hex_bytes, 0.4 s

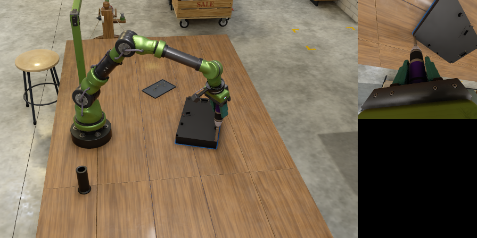R 188 951 1297, 22 96 19, -62 -1 78, 40. Camera 1902, 2 61 79, 100 -3 0

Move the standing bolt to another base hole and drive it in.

8147FD84D800800800AF4
